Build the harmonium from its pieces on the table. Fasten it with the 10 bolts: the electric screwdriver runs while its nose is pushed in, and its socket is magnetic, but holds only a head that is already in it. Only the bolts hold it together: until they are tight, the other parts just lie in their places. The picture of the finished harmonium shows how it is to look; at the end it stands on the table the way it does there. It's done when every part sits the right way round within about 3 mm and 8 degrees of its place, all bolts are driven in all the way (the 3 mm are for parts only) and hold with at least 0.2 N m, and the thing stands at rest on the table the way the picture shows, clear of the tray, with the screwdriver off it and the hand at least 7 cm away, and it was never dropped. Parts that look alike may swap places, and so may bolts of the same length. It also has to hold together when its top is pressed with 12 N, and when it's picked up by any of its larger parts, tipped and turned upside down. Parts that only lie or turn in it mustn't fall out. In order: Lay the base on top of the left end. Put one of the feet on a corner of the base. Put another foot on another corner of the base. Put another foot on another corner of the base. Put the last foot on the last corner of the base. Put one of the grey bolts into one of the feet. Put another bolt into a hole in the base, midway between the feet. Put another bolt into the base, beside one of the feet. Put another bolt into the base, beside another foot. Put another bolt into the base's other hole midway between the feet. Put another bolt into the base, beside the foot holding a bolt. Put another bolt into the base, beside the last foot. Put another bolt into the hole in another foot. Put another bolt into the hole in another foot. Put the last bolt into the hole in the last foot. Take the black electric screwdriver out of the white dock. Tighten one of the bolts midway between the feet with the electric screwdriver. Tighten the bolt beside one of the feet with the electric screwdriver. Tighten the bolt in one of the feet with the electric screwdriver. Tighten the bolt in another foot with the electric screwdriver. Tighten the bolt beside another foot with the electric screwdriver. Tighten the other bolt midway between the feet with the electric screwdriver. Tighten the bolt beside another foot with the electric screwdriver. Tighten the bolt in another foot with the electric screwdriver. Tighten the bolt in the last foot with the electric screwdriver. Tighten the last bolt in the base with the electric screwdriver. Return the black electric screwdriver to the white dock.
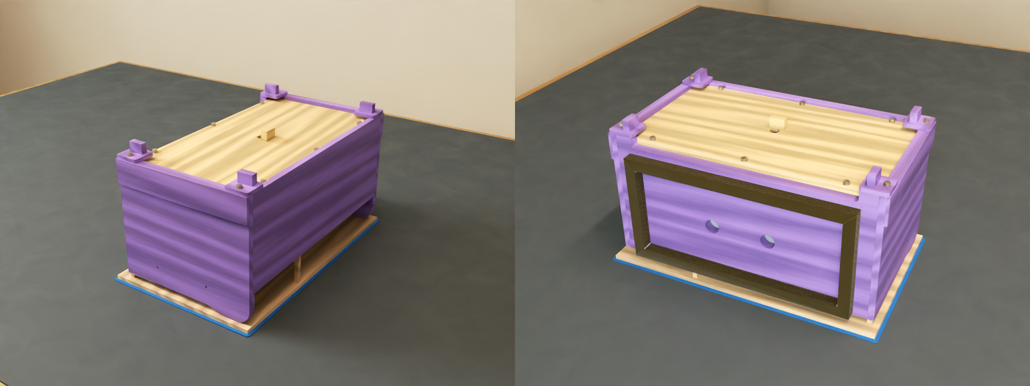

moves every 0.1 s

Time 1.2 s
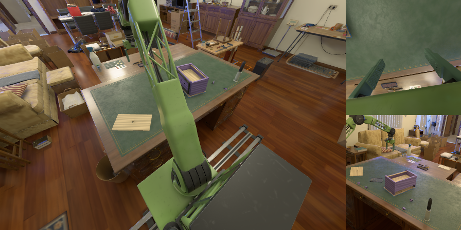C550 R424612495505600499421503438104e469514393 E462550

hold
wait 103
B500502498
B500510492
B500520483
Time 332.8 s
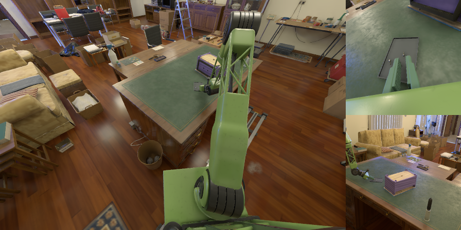C550 R567681492477547585597503525014e576540404 E495550

R497503514
R496505517
R496506517
R497506513
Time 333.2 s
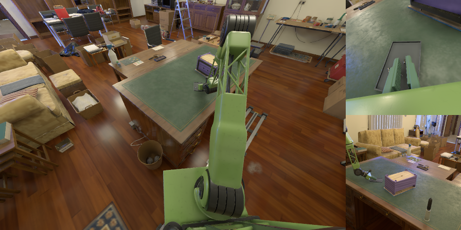C550 R565683499477547585597503524014e574543407 E495550

R499506508
R500504505
R500504503
hold
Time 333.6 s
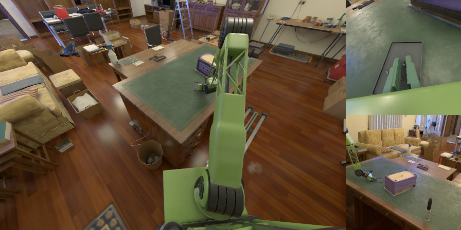C550 R565685502477547585597503524014e573545409 E495550

hold
R500500499500500500486
hold
hold
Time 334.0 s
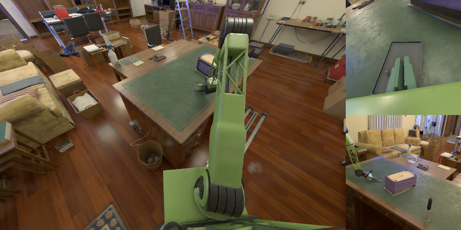C550 R565685502478547585597503524007e573545409 E495550

hold
hold
hold
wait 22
R500496500
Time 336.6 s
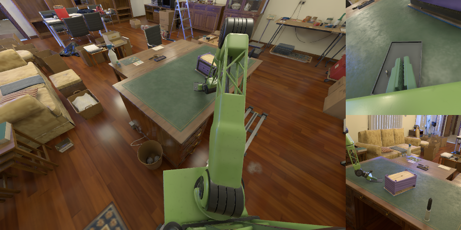C550 R565685501478547585597503524006e573545409 E495550

R500491500
R500485500
R500479500
R500467499499500499500
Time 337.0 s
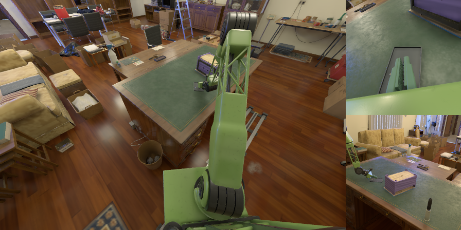C550 R565678501478547585597503524006e573541406 E495550

R500458497498499498500
R500454494496496496500
R501457492493494494500
R501466489491492492500
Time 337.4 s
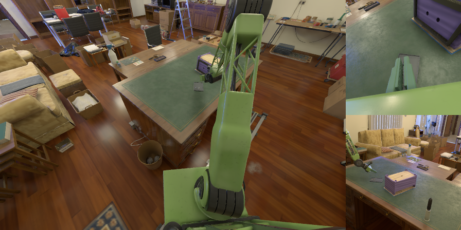C550 R565659498476555580595497530006e571525394 E495550

R501476486489491490500
R501487485489491489500
R501491485489491490500
R501495488490492491500
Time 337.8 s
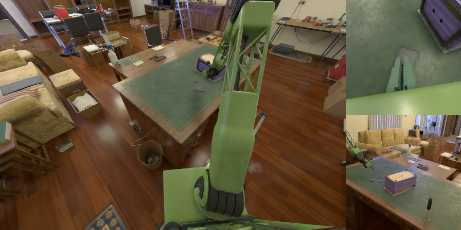C550 R566654492476570567589489544006e570515385 E495550

R501497489492493492500
R501498490493494493500
R501498491493495493500
R501498492494495494500
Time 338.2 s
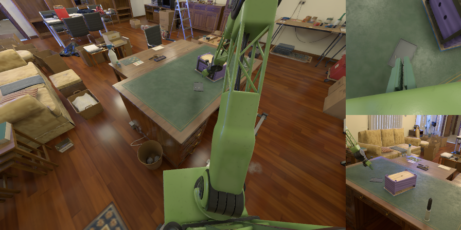C550 R567652487478579557584485553006e569512382 E495550

R500498492494495494500
R501498491494495494500
R500497492494495495500
R501497492494495495500
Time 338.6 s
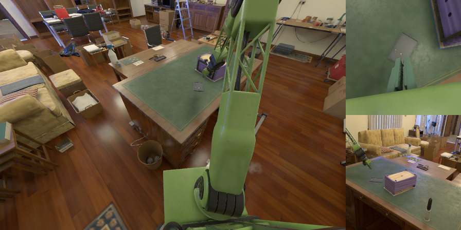C550 R568651483481585549578483560006e567510380 E495550

R501497492494495494500
R501497491494495494500
R501496491494495494500
R501495490493494493500
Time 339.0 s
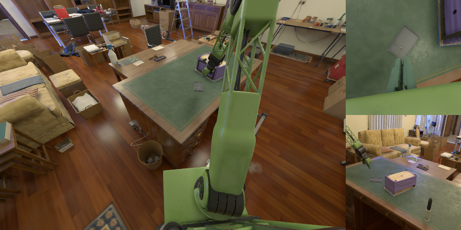C550 R569649479486591540571482567006e565508378 E495550

R501493489492493492500
R502491487490492491500
R503489485489491489500
R503487484489490488500
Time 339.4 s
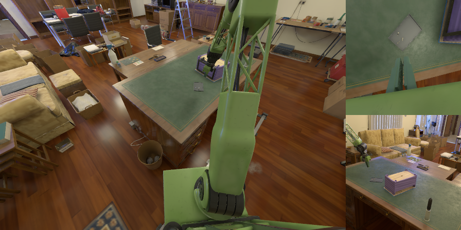C550 R571645473496597525560482578006e562505376 E495550

R503485484489490488500
R503485485488491489500
R503485486489492490500
R502486488491493491500
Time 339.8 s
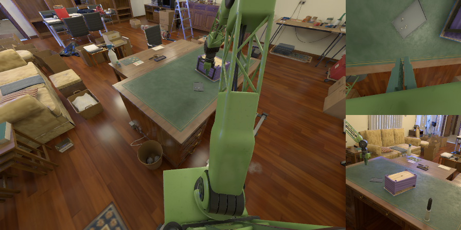C550 R573638467509599511546487588006e558503374 E495550

R501489491493495494500
R500493494495496496500
R501495496497497497500
R500495497498498497500
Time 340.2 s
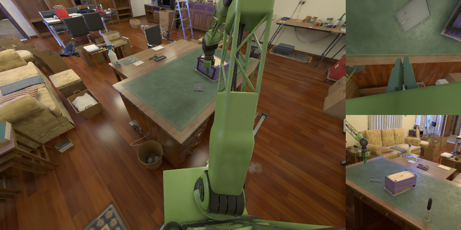C550 R573634465514599505541489591006e556502373 E495550

hold
R499500499
hold
R500500500
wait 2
R500500499 B500499500
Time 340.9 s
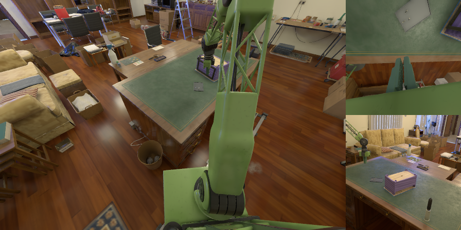C550 R573634464516599504540490591006e555502372 E495550

B504495501
B510489501
B516481502
B521475502
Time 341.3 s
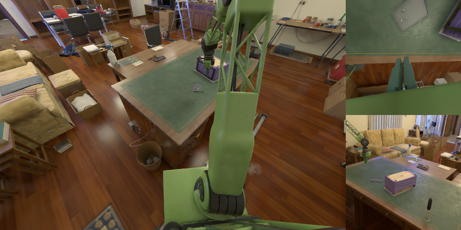C550 R573634464516599504540490591006e555502372 E495550

B527470503
B531464504
B535459505
B539455505
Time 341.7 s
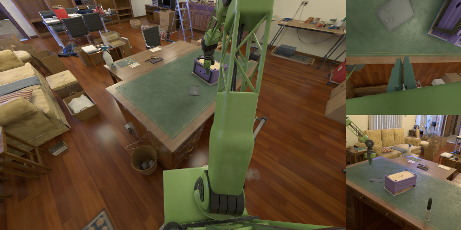C550 R573634464516599504540490591006e555502373 E495550

B541452505
B543449505
B544447505
B545446506
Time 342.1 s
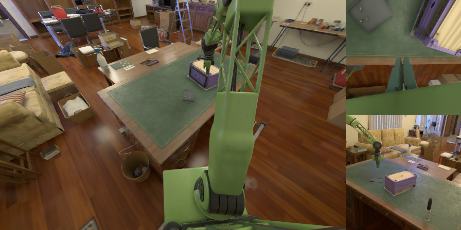C550 R573634464516599504540490591006e558502375 E495550

B545446506
B544446506
B542447505
B540450505
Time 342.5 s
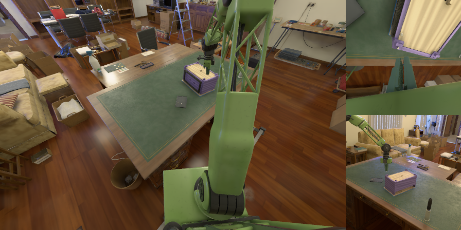C550 R573634464515599504540490591006e555502372 E495550

B537454505
B533458505
B529462504
B525468503
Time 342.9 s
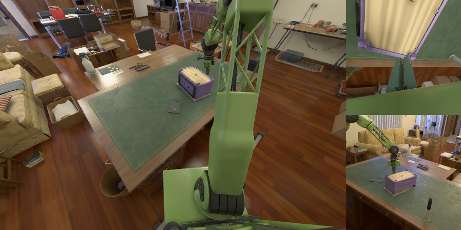C550 R573634464515599504540490591006e555502372 E495550

R500500500 B520474502
B515480502
B510487502
B505494501
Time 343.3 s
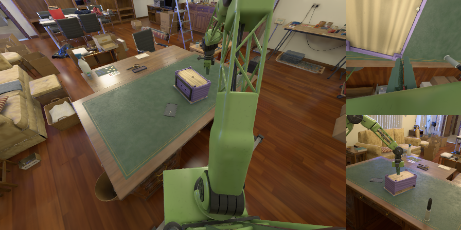C550 R573634464515599504540490591006e555502372 E495550

hold
hold
hold
hold
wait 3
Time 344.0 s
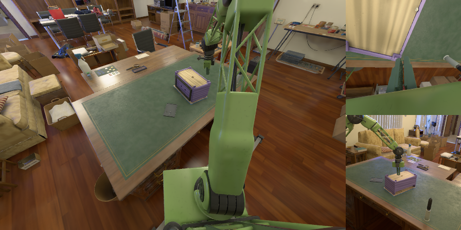C550 R573634464516599504540490591006e555502372 E495550

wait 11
R499505500
R499513500
R498521499
R498526499
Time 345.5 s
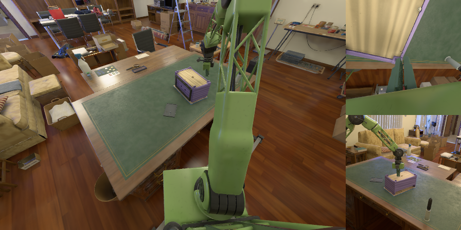C550 R573639464516599504540490591006e555504375 E495550

R498523499
R499518500
R500510500
R501506501
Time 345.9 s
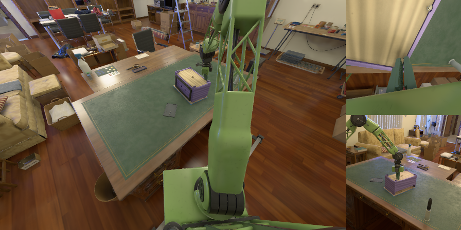C550 R572647464516599504540490591006e555507379 E495550

R501503500
R500501500
hold
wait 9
R500501500
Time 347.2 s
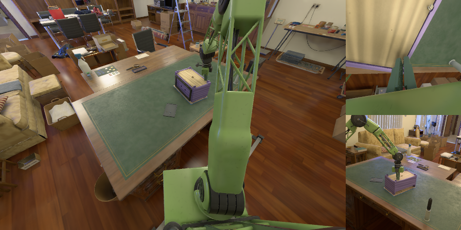C550 R572648464516599504540490591006e555507379 E495550

R500503500
R500504501
R499503501
R500502500
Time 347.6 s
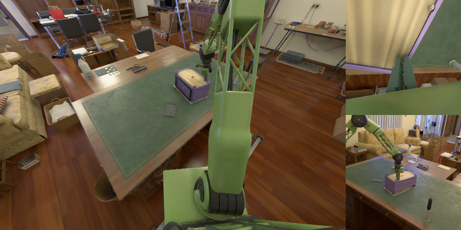C550 R572649464515599504540490591006e555508380 E495550

R500502499
hold
R501501500
R501501501
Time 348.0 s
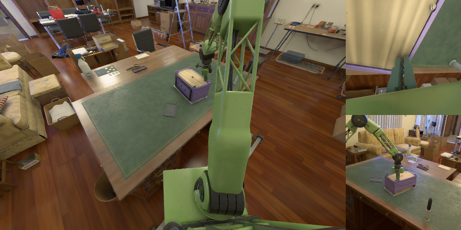C550 R572649464516599504540490591006e555508380 E495550

R500501501499500499500
R499501500499500497500
R500501500499499496500
R500500500499499497500
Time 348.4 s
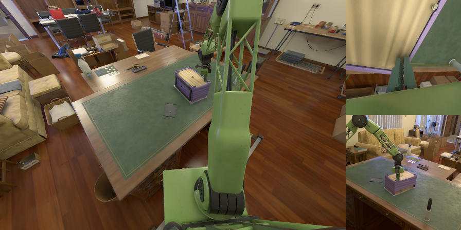C550 R572650464519598503539490591006e554509381 E495550

hold
hold
hold
hold
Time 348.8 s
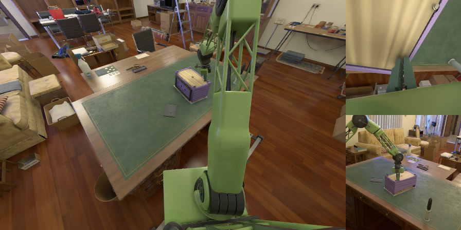C550 R572650464520598502539490591006e554509381 E495550

hold
hold
hold
hold
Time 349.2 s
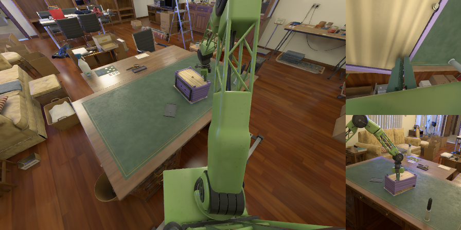C550 R572650464520598502539490591006e554509381 E495550

hold
R500500501500500500515
R500500501500500500504
hold
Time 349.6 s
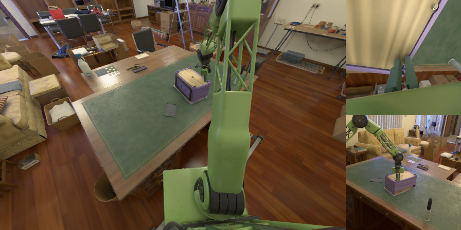C550 R572650464520598502539490591012e554509381 E495550

hold
R500499500
R500494499
R500489499
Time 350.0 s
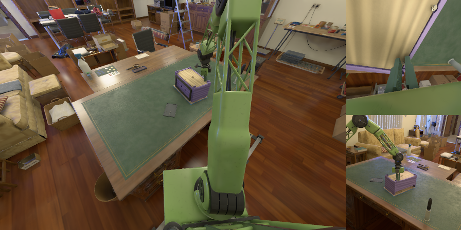C550 R572649464520598502539490591010e554509380 E495550

R498485499499499500500
R493483496497495502500
R484482489493488505500
R476483483489482508500
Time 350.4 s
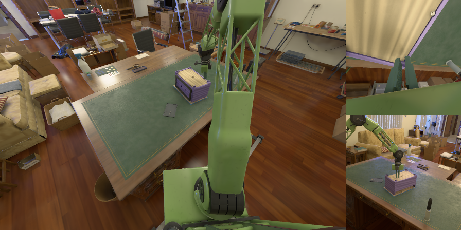C550 R569641462517599499531496595010e553505377 E495550

R470488480486478510500
R467493479485477511504
R466497479485476511500
R467499479484475511500
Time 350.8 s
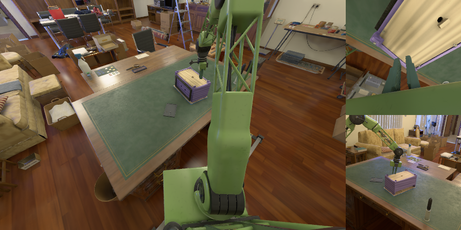C550 R559637454506599484502516599014e550504375 E495550

R468501478484475511500
R467503478484476511500
R466504478484476511500
R467505478484476511500
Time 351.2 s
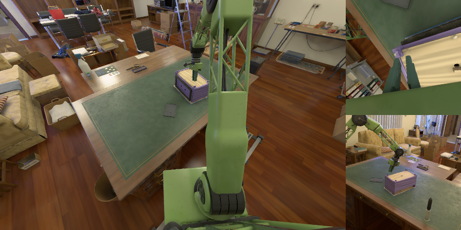C550 R546637446501593463463535586014e544507379 E495550

R468506478485476511500
R469508478485476511500
R469509478484475511500
R469510478484475511500
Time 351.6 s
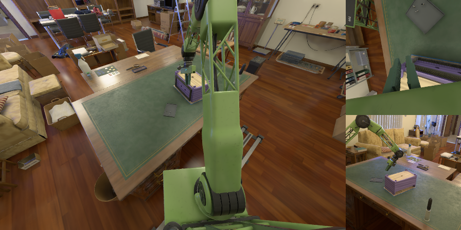C550 R532640436505581442426542553014e535513385 E495550

R469512479484476511500
R469513479485476510500
R470515479485476510500
R470517479485476511500
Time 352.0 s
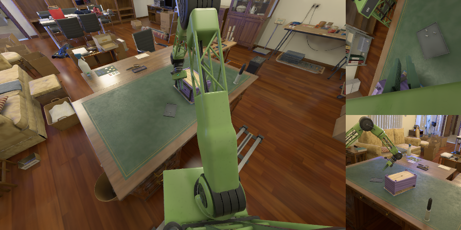C550 R519646429518568429408537513014e522521390 E495550

R470521479485476511500
R469524480485476510500
R469528480485477510500
R472532481486478509500
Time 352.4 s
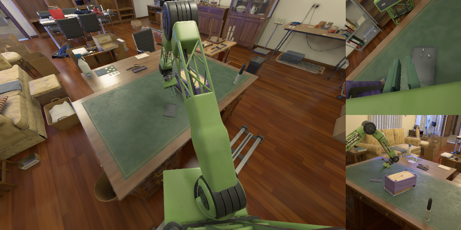C550 R506657421535555424406520472014e506532395 E495550

R476537483488480508500
R481538487490484507500
R487535491494490505500
R493528495497495503500
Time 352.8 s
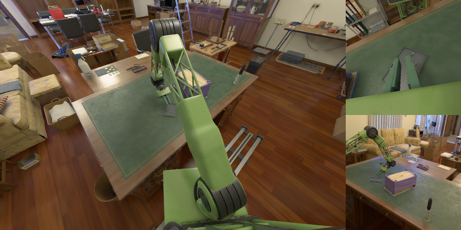C550 R497674416547548426415505448014e491546399 E495550

R497520498498497501500
R499514500
R499510500
R500507500
